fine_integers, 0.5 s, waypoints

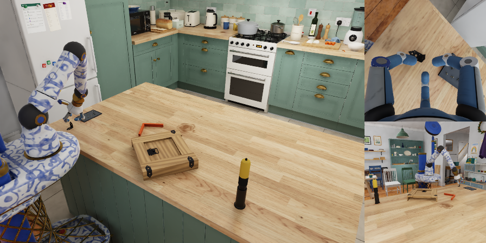R 401 324 63, -7 54 -84, 98 17 2, 34, tips 0 -27 133, 20 12 132, -21 12 132. Base. Camera -387 -1091 868, 71 51 -49, 58 -81 0
40098,32356,6282,-17057,-20451,-5347,3410,0,-2741,13281,2043,1189,13190,-2088,1205,13170,0,0,0

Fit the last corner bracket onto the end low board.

39976,34138,1664,-17183,-19891,-5474,2939,0,-2372,13203,1993,1179,13260,-2004,1202,13223,0,1,-1
